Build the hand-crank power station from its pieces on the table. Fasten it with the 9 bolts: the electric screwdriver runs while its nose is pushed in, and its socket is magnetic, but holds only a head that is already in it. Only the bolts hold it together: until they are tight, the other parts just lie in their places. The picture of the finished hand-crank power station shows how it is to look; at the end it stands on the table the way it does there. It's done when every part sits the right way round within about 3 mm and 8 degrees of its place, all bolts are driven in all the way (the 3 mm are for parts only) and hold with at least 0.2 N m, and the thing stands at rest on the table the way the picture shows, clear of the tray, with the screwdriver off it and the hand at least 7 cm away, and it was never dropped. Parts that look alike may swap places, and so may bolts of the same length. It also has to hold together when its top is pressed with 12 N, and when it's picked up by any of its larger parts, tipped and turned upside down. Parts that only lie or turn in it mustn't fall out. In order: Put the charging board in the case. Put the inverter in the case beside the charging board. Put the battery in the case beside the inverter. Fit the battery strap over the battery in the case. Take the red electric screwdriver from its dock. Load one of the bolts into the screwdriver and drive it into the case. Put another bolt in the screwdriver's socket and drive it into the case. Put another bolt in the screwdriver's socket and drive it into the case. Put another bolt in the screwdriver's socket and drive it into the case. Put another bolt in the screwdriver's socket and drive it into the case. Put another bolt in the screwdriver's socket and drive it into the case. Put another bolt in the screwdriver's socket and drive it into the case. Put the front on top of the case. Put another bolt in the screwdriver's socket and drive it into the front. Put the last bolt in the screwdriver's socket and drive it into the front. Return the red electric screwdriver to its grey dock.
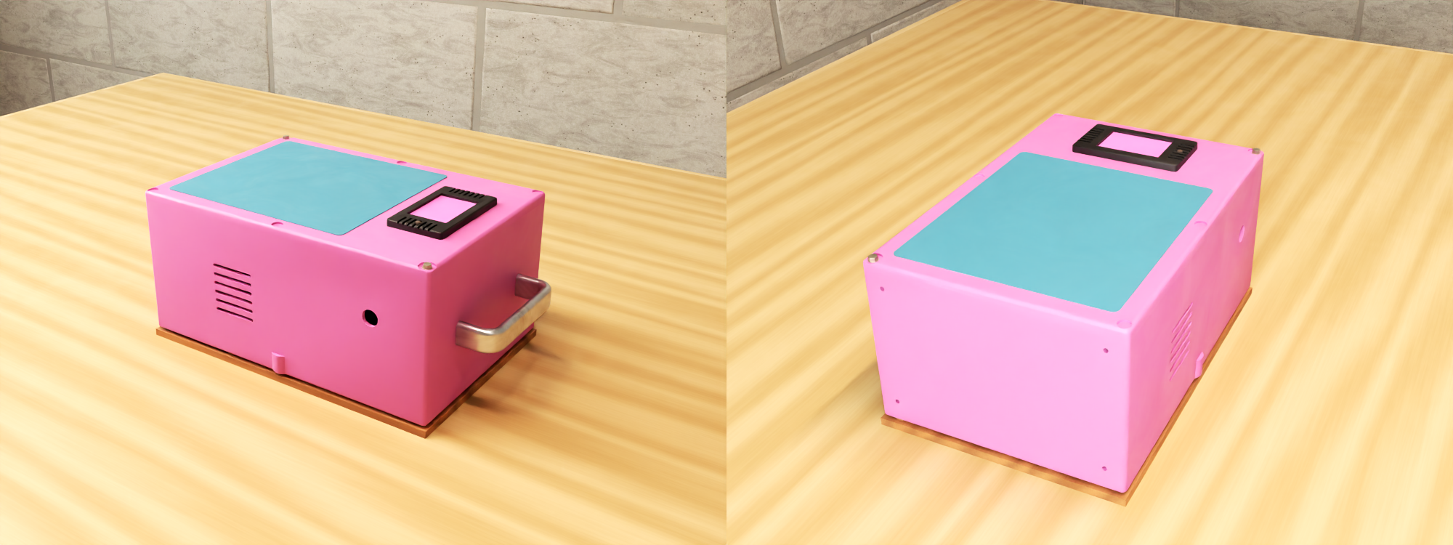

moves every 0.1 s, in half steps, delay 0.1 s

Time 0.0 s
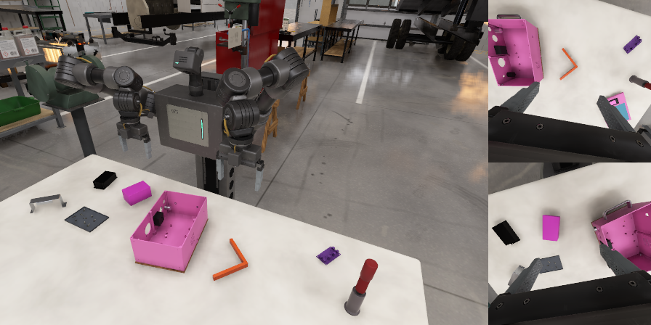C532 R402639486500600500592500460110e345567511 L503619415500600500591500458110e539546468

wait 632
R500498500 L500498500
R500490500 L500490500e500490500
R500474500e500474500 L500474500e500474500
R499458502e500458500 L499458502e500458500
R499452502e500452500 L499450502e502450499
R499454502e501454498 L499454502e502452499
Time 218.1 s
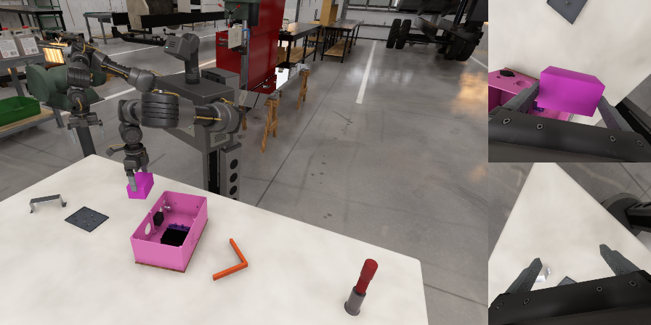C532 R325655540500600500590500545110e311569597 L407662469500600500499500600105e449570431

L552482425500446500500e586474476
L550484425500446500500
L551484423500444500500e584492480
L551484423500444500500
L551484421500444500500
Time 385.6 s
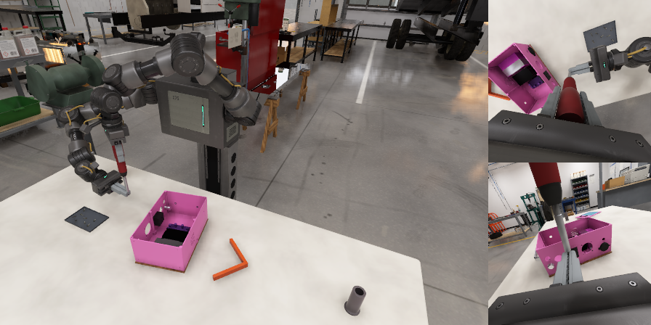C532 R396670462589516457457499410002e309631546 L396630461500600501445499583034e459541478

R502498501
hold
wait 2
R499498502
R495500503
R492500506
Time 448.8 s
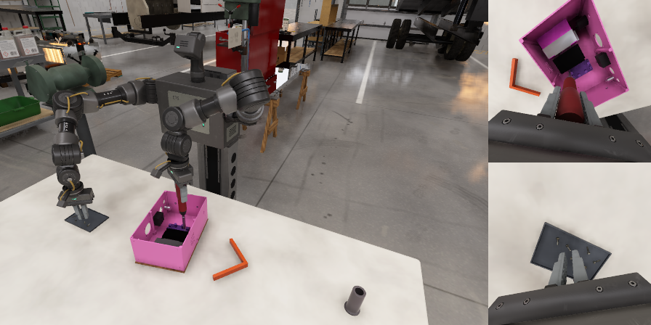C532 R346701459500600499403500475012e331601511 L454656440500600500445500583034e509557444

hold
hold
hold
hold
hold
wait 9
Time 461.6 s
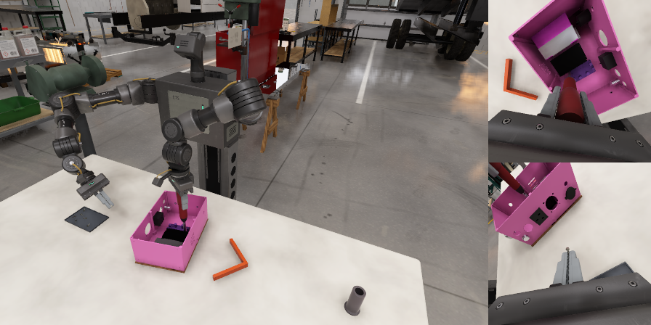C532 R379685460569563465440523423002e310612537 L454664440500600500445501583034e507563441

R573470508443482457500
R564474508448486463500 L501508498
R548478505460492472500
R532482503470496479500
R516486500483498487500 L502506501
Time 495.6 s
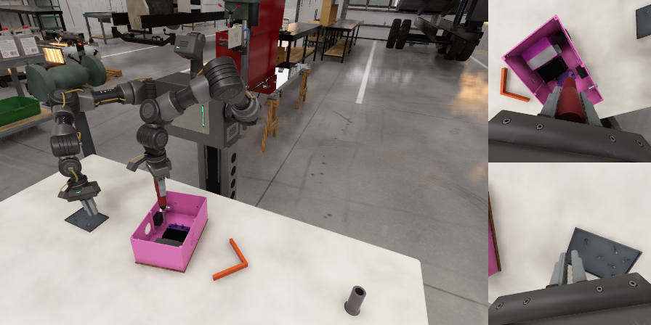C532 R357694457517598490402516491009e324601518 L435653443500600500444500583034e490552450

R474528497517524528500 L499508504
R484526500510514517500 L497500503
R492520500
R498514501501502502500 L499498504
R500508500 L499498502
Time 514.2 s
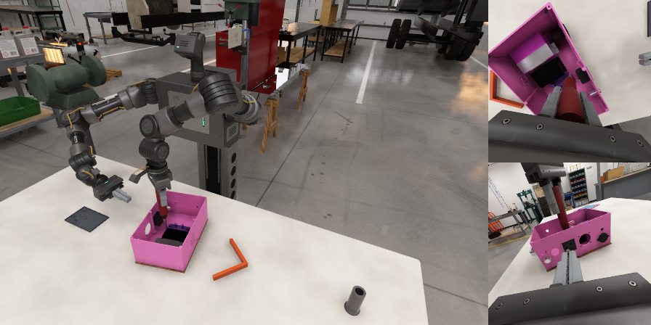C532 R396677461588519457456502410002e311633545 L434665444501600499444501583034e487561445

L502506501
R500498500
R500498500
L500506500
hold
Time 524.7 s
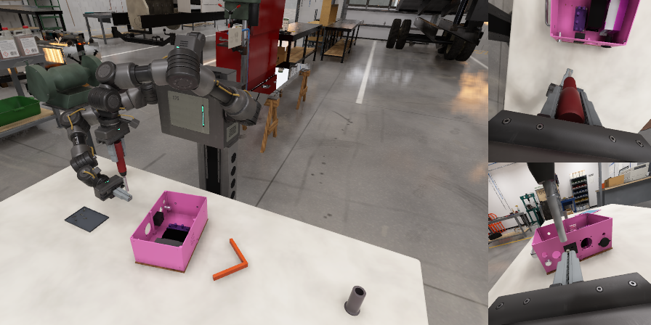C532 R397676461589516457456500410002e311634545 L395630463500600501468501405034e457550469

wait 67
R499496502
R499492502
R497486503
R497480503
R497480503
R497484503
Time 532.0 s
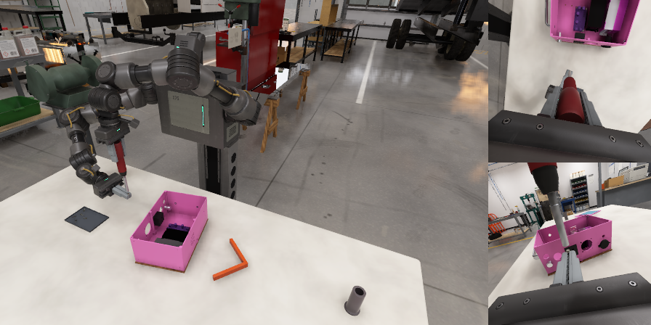C532 R396673462589516457456500410002e310633546 L395630463500600501468501405034e457550469

R498488501
R498490499
R500494500
hold
hold
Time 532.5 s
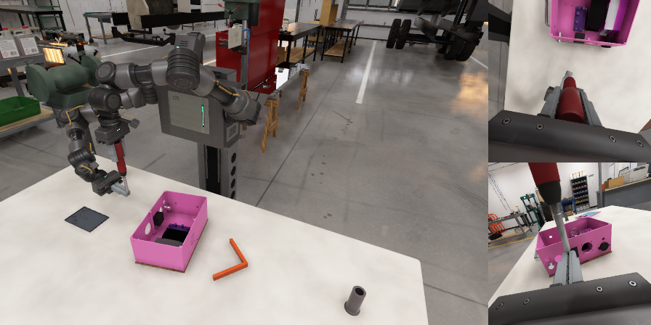C532 R395670462589516457456500410002e309631547 L395630463500600501468501405034e457550469

R502498501
R501498502
hold
R498498501
R496498501
R496498499
R501500496
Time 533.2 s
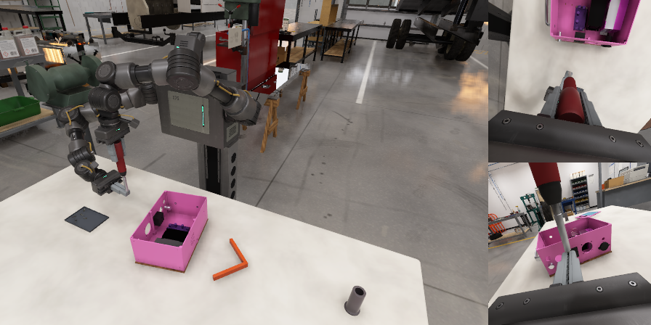C532 R395670462589516457456500410002e309631547 L395630463500600501468501405034e458550469

R505498497
R508498502
R505496505
R498496506
R495498503498498499500 L500498500499504502500
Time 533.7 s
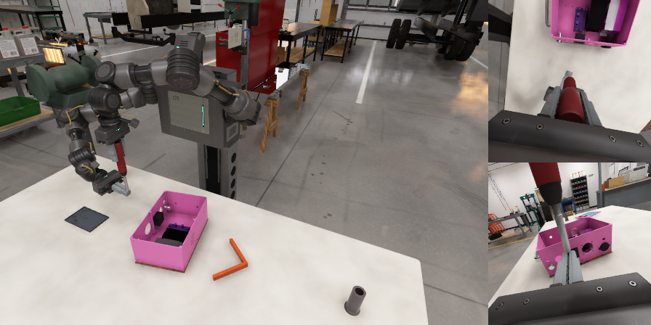C532 R396670462589516457456500410002e309631547 L395630463501600501468501405034e457550470

R496498499 L502498501498512501500
L502498501498524499500
R502498499 L502500501499534498500
L502498501501544498500
R502500501 L502498501500552500500
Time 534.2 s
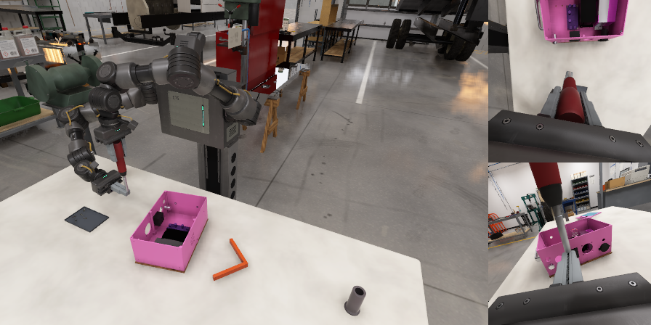C532 R395670462589516457457499410002e309631547 L395630463500600501450501413034e458550470

R501500502 L502498501500556500500
L502496501500558500500
L502496501498558499500
R500500500 L500498500498558499500e501484517
L500498500498558499500
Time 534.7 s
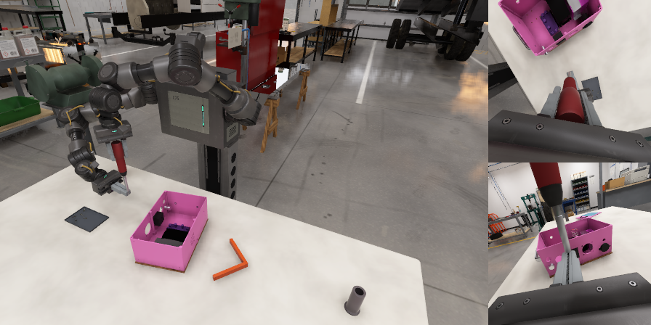C532 R396670462589515457457499410001e309631547 L396630462500600501414501449034e458547472

L502498501498556499500
R502498501 L502498501498556499500
L502498501500558500500
L502498501500556500500
R500498500500500500500 L500498500500556500500
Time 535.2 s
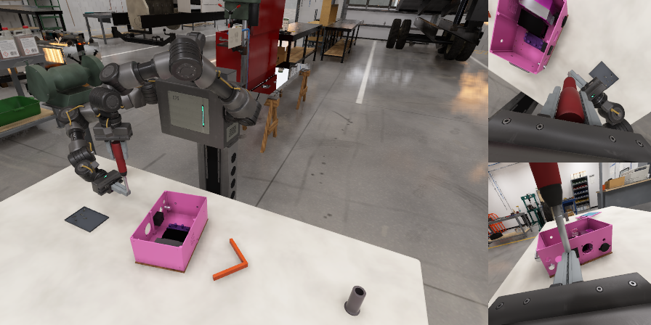C532 R396670462589516457457499410001e309631547 L396630462501600501400501499034e458544475

L500498500500558500500e500488516
L499498502498558499500
L501498502500556500500
L502498501500556500500e504496501
L502498501500558500500
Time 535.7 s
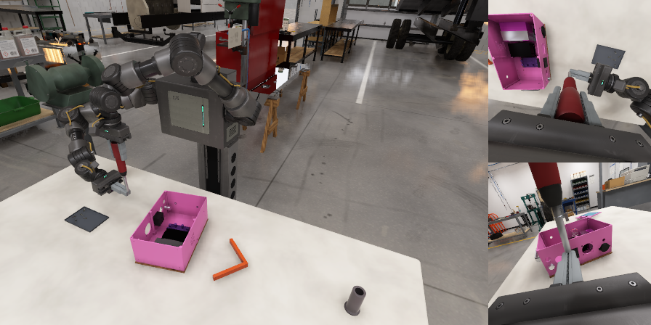C532 R396670462589516457457499410002e309631547 L396630462501600501413501548034e458541479

L502498499500558500500e502500499
L500498500500554500500
L500500500500550500500
L500498500500532500500e499504496
R499498502 L500498500500508500500
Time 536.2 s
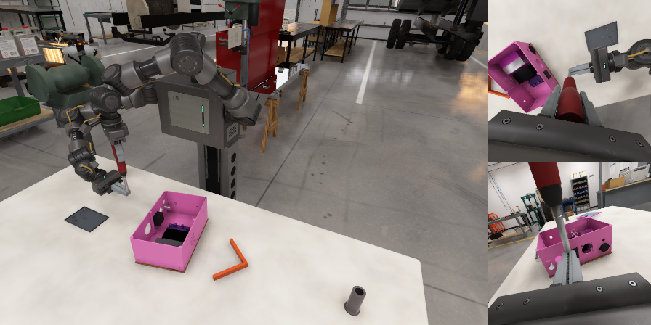C532 R396670462589516457457499410002e309631547 L396630462501600500445500584034e458541479

L500498500500494500500
hold
hold
hold
R502498501
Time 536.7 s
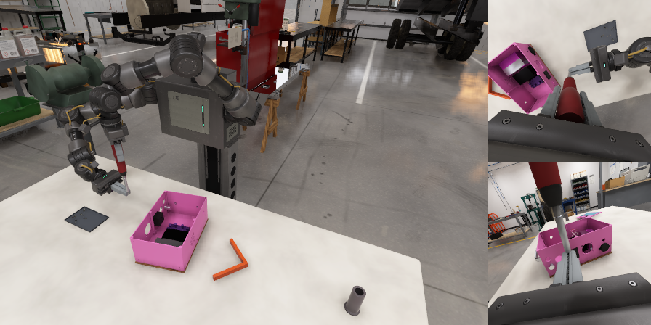C532 R396670462589516457457499410002e309631547 L395630462501600501444500583034e458542478

hold
hold
L500500500
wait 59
R500498500500500500514
R500498500500500500510
hold
hold
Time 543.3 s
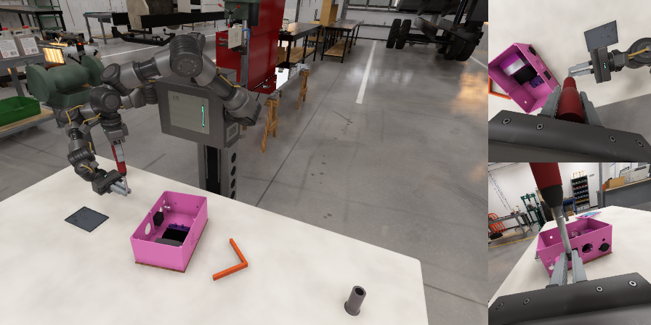C532 R396669462589516457457499410016e309631547 L395630462501600500444501583034e458542478

R499502502
R497502503
R493500504 L506496500
R490500507 L518496497
R483502508504502499500 L538498492
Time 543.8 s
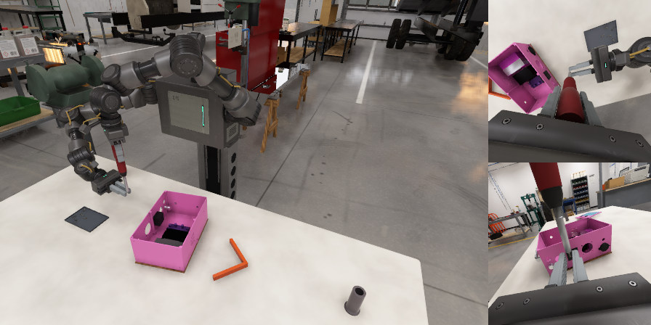C532 R395670462589516457457499410012e309631547 L396630462501600500444500583034e459542478

R477506508515502500500 L563500489499500502500
R471510506531506500500 L583500486
R466516503550512499500 L596500483
R462522502569520498500 L603502481
R454530502588530498500e492458498 L606502478
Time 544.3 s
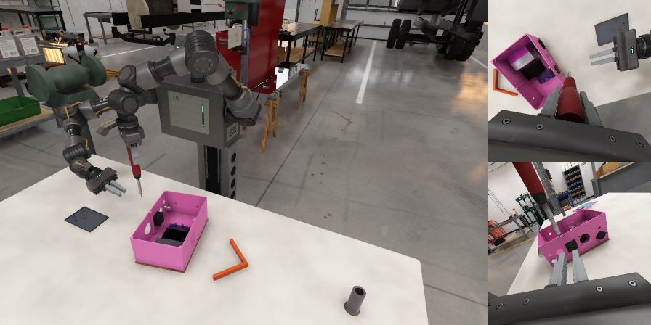C532 R388672464587524457452519414012e307627551 L412631458500600500444500583034e474538470

R451530503594536497500 L595510479500500500500
R451532503594542499500 L580524481
R451534503591550501500 L558544487
R448532502589556502500 L533562495e516542457
R445530503584562505500 L513572499
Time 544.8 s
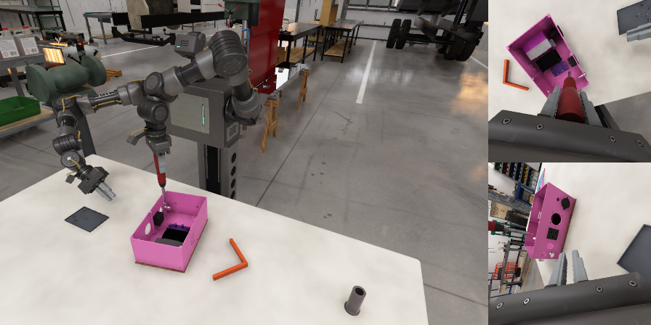C532 R376680465573556462433570474012e306618549 L435636453500600500444500583034e492537462

R447528504579566507500e509464467 L504574501
R449526503575570508500 L502564501
R449528503572576512500 L499548502
R448530502567582514500 L498530501
R447528504558582516500 L498514501
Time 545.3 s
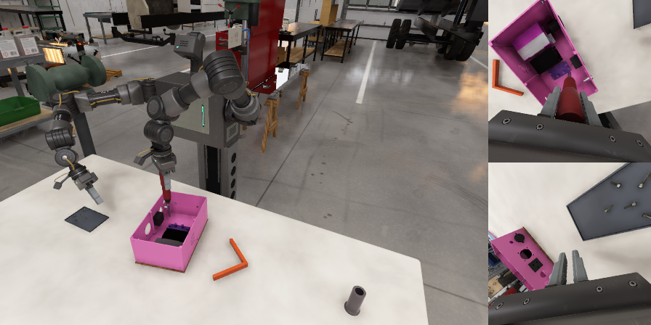C532 R362688466549583474443554562012e308611541 L437654453500600500444500583034e489548453

R446526506551586518500 L499504502
R446522506548592522500
R449520504541592524500e533486447 L501498502
R455520504534586526500 Le499498502
R462522504526576526500e534484451
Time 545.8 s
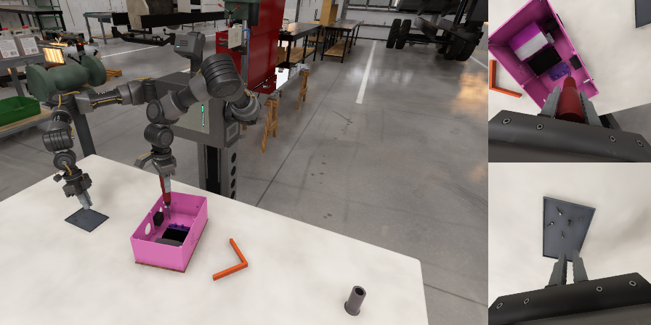C532 R348694467519598489508510599012e315609529 L436656453500600500444500583034e488549452

R468526503519562522500e533486457 Le505506505
R477516500510542515500e526484468
R490518499506522508500 Le497494497
R496520501e510500488
R499512502 Le503502505
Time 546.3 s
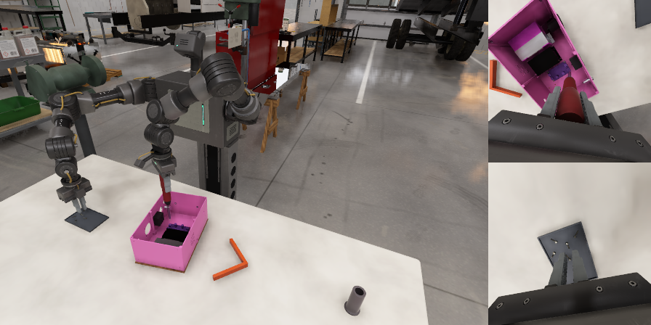C532 R341699467500600500552500585012e322606520 L436656453500600500444500583034e488549452

Re501496498
R502498501
hold
hold
hold
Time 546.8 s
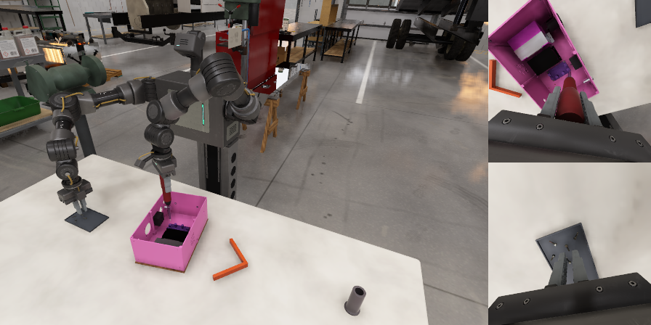C532 R340701468500600500553500585012e322606520 L436656454500600500444500583034e487549451

hold
hold
hold
hold
hold
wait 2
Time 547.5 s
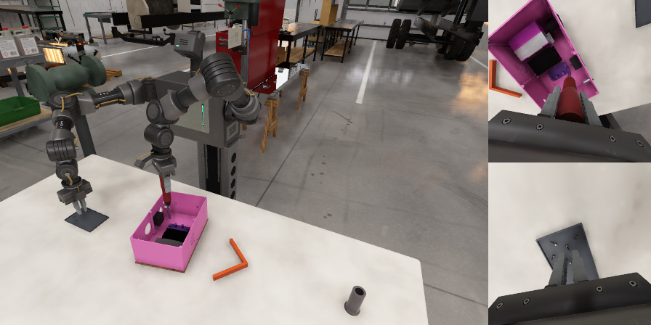C532 R340701468500600500552500585012e322606520 L436656453500600500444500583034e488549452

hold
hold
hold
hold
hold
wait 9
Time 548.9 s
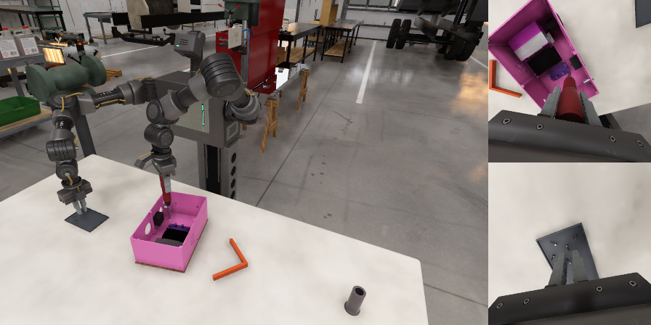C532 R340701468500600500552500585012e322606520 L436656453500600500444500583034e488549452

hold
hold
hold
hold
hold
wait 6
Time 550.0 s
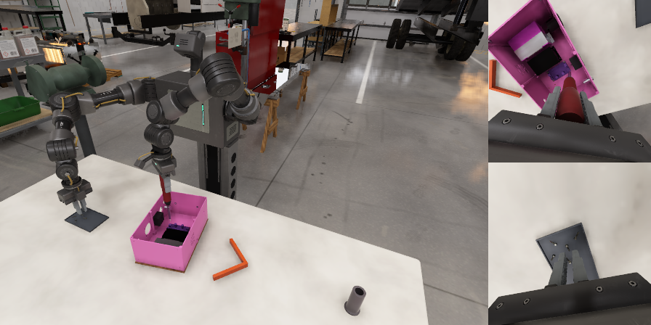C532 R340701468500600500552500585012e322606520 L436656453500600500444500583034e488549452

hold
hold
hold
hold
hold
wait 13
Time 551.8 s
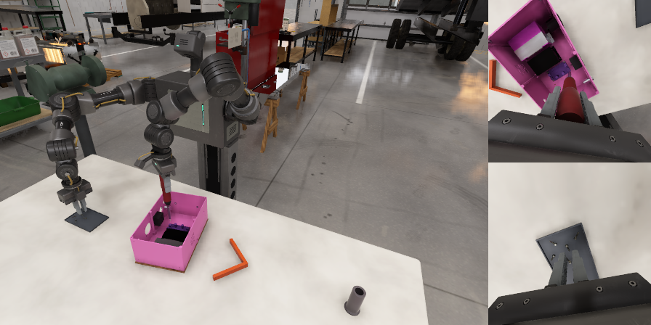C532 R340701468500600500552500585012e322606520 L436656453500600500444500583034e488549452

hold
hold
hold
hold
hold
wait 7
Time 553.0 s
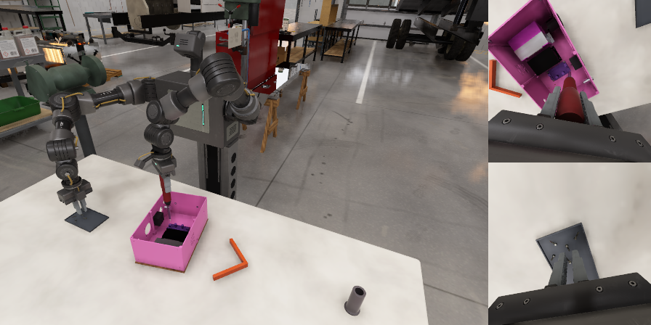C532 R340701468500600500552500585012e322606520 L436656453500600500444500583034e488549452

hold
hold
hold
hold
hold
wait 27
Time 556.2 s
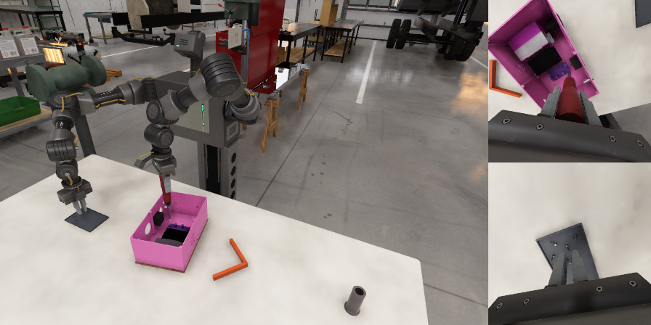C532 R340701468500600500552500585012e322606520 L436656453500600500444500583034e488549452

hold
hold
hold
hold
hold
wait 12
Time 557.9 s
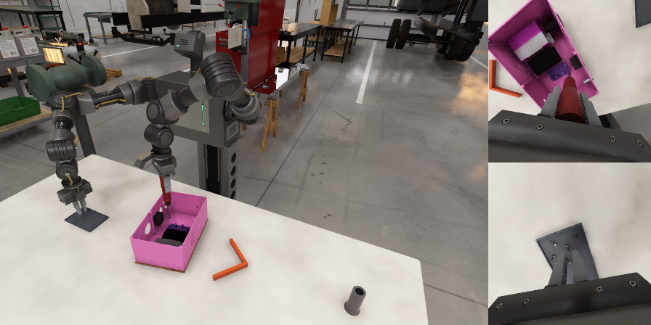C532 R340701468500600500552500585012e322606520 L436656453500600500444500583034e488549452

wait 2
R500504500 L501502502
R498508499 L501508502e501516490
R498514499500498500500 L499514502
R499518498500496500500 L498516501e499524483
R500518500 L497512503
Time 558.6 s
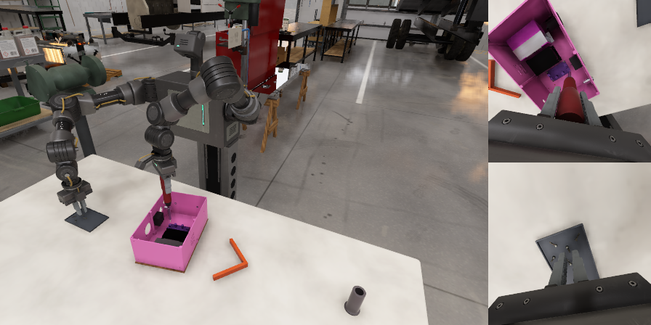C532 R340702467500600500552500585012e322607519 L436658454500600500444500583034e488552450

R500516500500498500500 L499508502
R499510502 L501506502
R500506500 L501504502
R500504500
R500504500 L500500500
